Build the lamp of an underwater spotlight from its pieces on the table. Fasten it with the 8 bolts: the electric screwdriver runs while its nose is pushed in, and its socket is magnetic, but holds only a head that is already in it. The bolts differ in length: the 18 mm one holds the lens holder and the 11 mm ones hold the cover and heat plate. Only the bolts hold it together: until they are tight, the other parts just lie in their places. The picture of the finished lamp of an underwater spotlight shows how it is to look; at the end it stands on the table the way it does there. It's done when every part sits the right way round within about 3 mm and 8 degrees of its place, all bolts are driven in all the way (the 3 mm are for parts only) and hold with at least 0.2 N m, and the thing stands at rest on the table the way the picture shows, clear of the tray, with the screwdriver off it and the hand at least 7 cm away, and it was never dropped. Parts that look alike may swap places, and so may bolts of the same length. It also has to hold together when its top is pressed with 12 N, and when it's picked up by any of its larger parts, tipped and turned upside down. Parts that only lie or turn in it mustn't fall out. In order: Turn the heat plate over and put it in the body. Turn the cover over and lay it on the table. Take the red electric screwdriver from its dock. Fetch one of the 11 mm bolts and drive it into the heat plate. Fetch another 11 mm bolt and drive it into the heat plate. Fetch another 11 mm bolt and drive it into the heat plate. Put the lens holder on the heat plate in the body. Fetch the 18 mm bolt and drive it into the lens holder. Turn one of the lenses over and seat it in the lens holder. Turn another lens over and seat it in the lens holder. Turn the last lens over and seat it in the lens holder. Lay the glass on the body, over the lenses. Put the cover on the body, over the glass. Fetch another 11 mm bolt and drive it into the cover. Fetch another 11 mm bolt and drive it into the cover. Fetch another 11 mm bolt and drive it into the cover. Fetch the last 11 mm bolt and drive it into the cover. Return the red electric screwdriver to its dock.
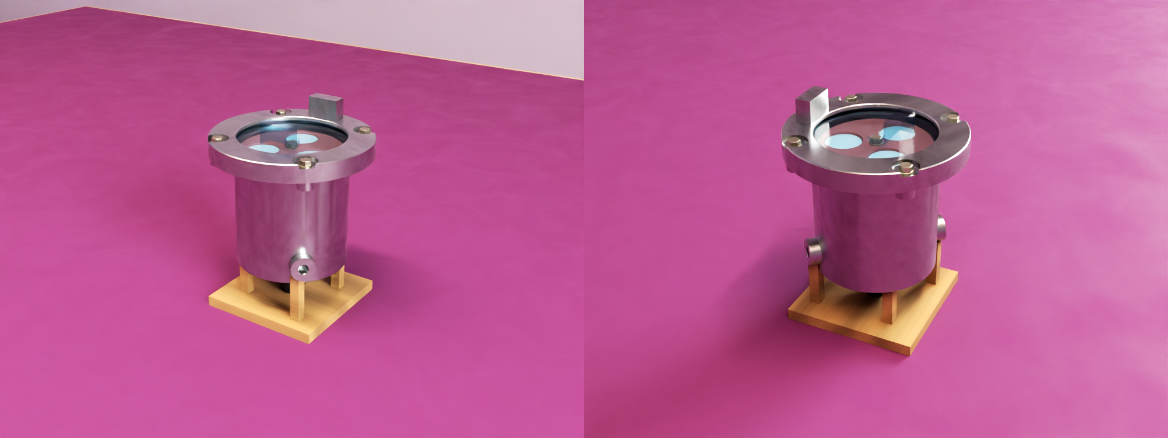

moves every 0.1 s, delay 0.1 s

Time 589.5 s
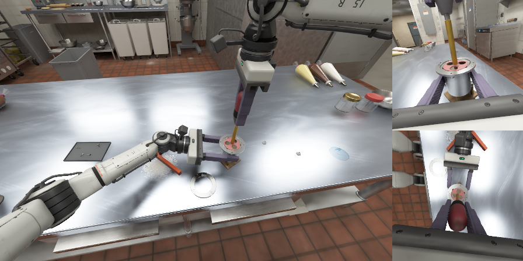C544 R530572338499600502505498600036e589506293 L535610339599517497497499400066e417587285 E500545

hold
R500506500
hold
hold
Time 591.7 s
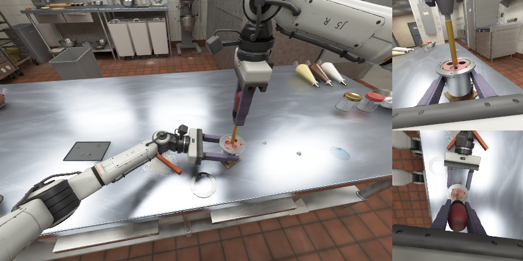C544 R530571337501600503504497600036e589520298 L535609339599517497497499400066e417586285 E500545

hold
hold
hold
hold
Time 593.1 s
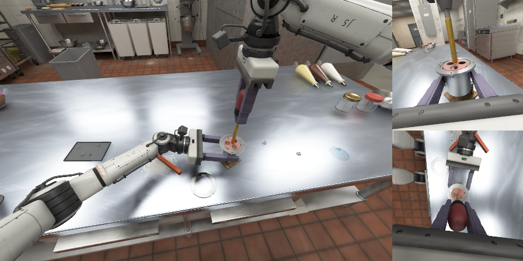C544 R531569338499600502499498600036e590521298 L535610340599515497497499400066e418587285 E500545

R500496501e499491498
R500497501
hold
hold
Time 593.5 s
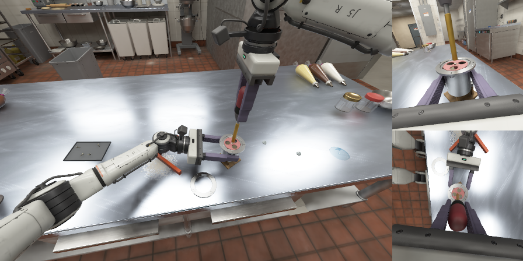C544 R530568338499600502499498600036e590517297 L535609340599515497497499400066e418587285 E500545

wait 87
L500511500500499502520
R501496501 L500507500
R501490501 L500502500
R505482498e501487496 L499500500
R512476494e507480491
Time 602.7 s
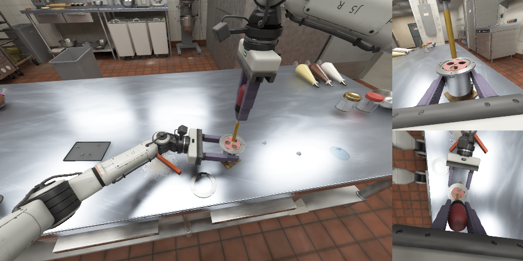C544 R531566338499600502499498600036e589517296 L535609339599516497497499400066e417587285 E500545

R522476490e516481485 L496498501
R532479486e525483479 L491498501500500500500
R538483483 L483497501
R540487482e530495476 L474496499
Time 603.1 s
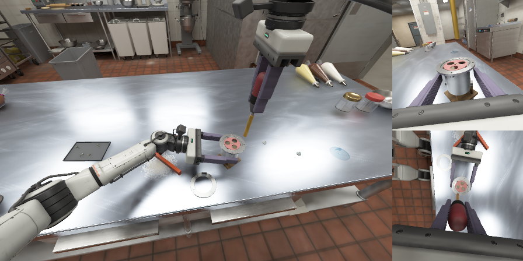C544 R540556333499600502499498600036e597509290 L533609339599517497497499400086e415586284 E500545

R541492482e529494473 L469496499
R541495482 L469495500500500500460
R542498481 L473495499500501500460
R544501482e527509472 L478495497500501501460
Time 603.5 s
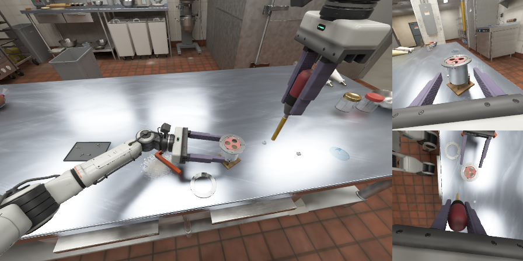C544 R558553325498600502499498600036e611508278 L520607339599517497497499400086e406585281 E500545

R544503482 L477494493501502502500
R542505481 L469493489501503503460
R539508483 L461493487501504504500e470483490
R535512485 L457492486501504505500
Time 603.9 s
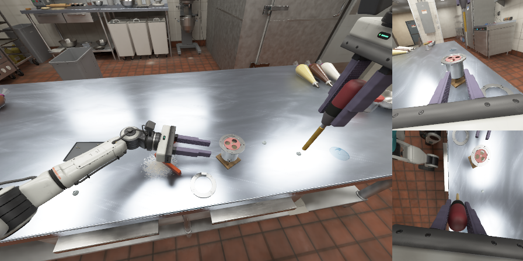C544 R577554317498600502499498600036e623514264 L508604336598520495495500400027e397581278 E500545

R528513488 L455493485501504505500
R518510491 L453494485501504504500
R509505495 L452496485501505504500
L453497486501505504500
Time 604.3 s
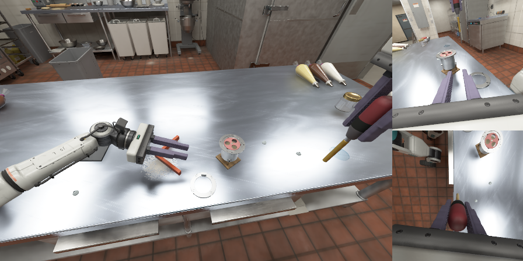C544 R589560311498600502499498600036e629520255 L488601330596528490490501401027e383573271 E500545

L453498486500505504500
R500499500 L453498486500505504500
L453499486501505505500
L453501486501505504500
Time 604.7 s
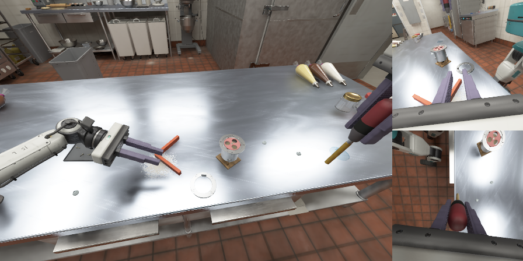C544 R590560311499600502499498600036e629521254 L467600324593534484483501401027e374566264 E500545

L453502487500505504500
L453502487500505504500
L453503487500505504500e492486492
L453506486500505504500
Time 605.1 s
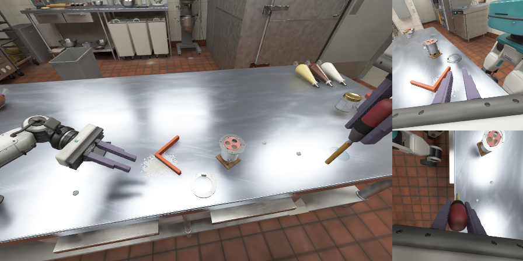C544 R590560311499600502499498600036e629521254 L446601318589540479476501403027e369561258 E500545

L453508486500505504500
L452509485500505503500
L452510485500505503500
L454512485500505503500
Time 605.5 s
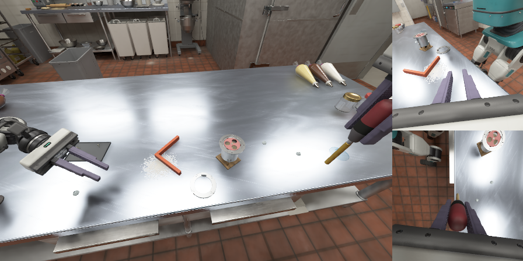C544 R590561311499600502499498600036e629521254 L425604312585545473469500405027e366557255 E500545

L457515486500504503500
L461517487500504503500
L470519490
L480521494500502502500
